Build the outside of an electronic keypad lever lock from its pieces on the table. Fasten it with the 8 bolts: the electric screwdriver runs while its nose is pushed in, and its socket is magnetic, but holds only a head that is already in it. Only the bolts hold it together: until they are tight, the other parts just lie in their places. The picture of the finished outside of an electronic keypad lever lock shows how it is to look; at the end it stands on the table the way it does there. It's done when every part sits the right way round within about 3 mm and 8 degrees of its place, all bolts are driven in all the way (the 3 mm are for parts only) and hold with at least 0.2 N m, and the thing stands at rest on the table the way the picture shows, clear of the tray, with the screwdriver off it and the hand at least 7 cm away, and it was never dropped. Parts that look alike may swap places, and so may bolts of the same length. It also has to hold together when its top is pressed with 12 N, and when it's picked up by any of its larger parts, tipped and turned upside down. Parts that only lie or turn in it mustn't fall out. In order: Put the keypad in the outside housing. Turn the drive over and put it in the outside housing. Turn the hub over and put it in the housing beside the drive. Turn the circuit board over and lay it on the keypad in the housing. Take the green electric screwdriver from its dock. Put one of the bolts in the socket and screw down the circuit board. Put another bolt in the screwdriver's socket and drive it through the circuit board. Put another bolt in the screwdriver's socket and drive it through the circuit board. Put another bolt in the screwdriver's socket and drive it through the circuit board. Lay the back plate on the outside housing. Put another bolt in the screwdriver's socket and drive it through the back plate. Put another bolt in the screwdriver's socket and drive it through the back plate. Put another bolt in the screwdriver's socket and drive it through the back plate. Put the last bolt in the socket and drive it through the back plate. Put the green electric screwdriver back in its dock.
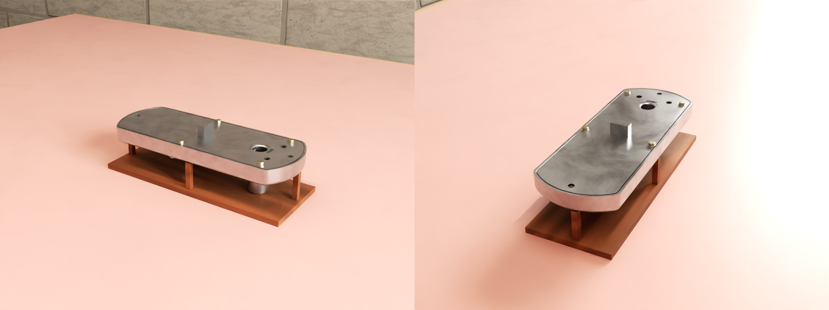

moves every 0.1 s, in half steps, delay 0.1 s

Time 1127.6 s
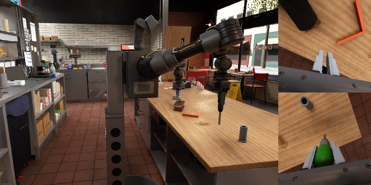C512 R617566510504600500493500400035e594478454 L586591656500600500544500410011e552499701

R574490518 L500480500
R589488521 L499474502e495474497
R597486523 L499472502
R598486524 L500472500e495466493
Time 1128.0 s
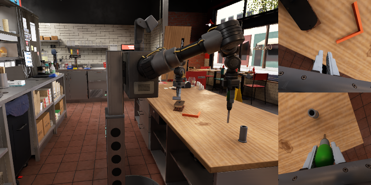C512 R632564513503600500493500400035e598479462 L585587656500600500545500410011e551496701

R597484526e527494576 L500474500
R597486526 L500474500
R593492526 L499474502
R582502525 L499480502
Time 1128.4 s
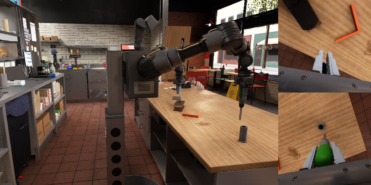C512 R652562518503600500493501400035e603478476 L586582656500600500544500410011e550491700

R563512519498500499500 L500484500
R544516511 L499490497
R523518504
R509512500
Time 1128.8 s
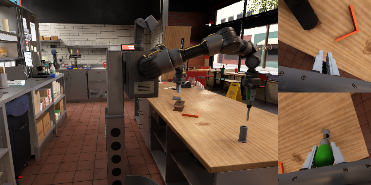C512 R663564522503600500493500400035e608482490 L586579656500600500544500410011e549489700

R500508500 L497498501
R498504499
hold
hold
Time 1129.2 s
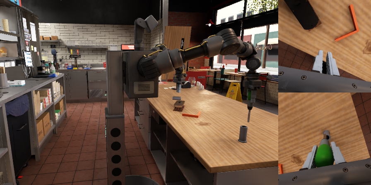C512 R664566521504600500493500400035e609484491 L585579656500600500544500410011e549489700

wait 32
R497500501
R496502500
R489508499
R481516497
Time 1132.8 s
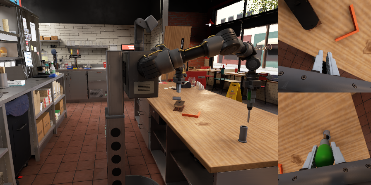C512 R664567522504600499493500400035e609484491 L585579656500600500544500410011e549489700

R476526494
R475536495
R479542497
R486550501 L500500500
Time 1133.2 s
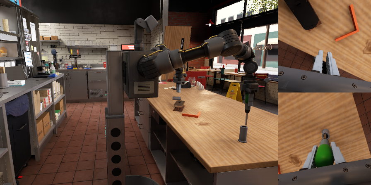C512 R660572521504600499493500400035e609486486 L585579656500600500544500410011e549489700

R493552501
R496556500
R498552499
R499546497
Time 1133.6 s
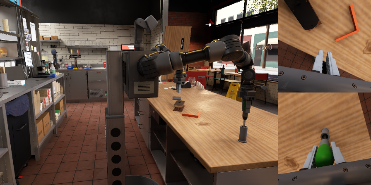C512 R658583521504600499493500400035e610493484 L586579656500600500544500410011e549489700

R499536497
R500522500
R497512501
R500504500e501498503
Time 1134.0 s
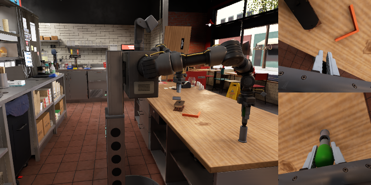C512 R658591520504600500493500400035e611498484 L586579656500600500544500410011e549489700

R498502499
hold
hold
R500498500
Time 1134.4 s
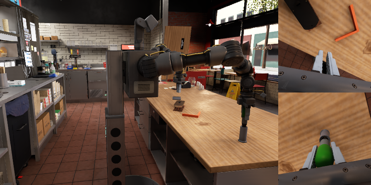C512 R658592520504600500493500400035e611498484 L586579656500600500544500410011e549489700

hold
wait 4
R500500500
R500502500
R499506502
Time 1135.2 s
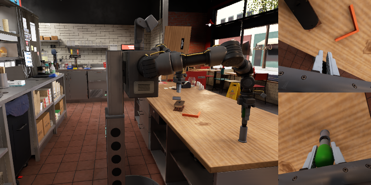C512 R658592520504600500493500400035e611498484 L586579656500600500544500410011e549489700

R498508499
R498510499
R498508499
R498506499
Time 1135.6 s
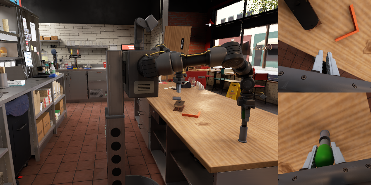C512 R658594520504600500493500400035e612499484 L586579656500600500544500410011e549489700

hold
hold
hold
R500498500500500500500
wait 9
R498500499500500500527
hold
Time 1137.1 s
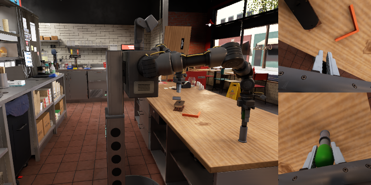C512 R658595520504600500493500400035e612500484 L586579656500600500544500410011e549489700

hold
hold
hold
hold
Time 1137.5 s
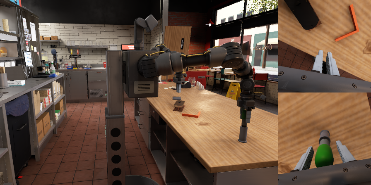C512 R658595520504600500493500400062e612500484 L585579656500600500544500410011e549489700

R500498500
R500492500
R499482502
R499464502
R500448500
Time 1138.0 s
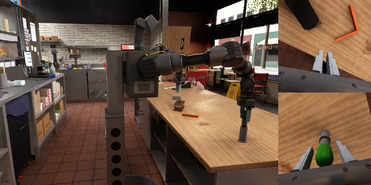C512 R658592520504600500493500400062e611499484 L586579656500600500544500410011e549489700

R502432501
R499426502
R499426502
R497436501
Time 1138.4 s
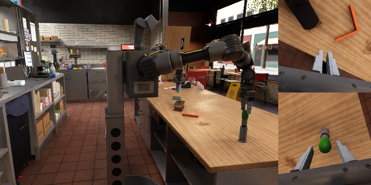C512 R658579521504600500493500400062e610492483 L585579656500600500544500410011e549489700

R498454499
R499472497
R501488498
hold
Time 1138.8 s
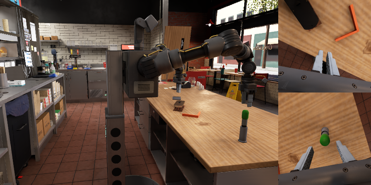C512 R658571520504600500493500400062e608486483 L585579656500600500544500410011e549489700

hold
hold
hold
hold
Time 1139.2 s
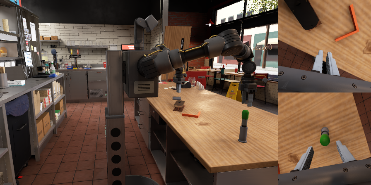C512 R658571520504600500493500400062e608486484 L585579656500600500544500410011e549489700

hold
hold
hold
hold
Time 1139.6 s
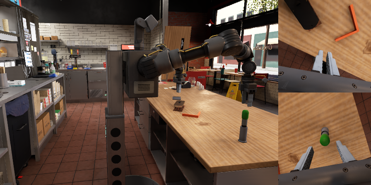C512 R658571520504600500493500400062e608486484 L585579656500600500544500410011e549489700

done
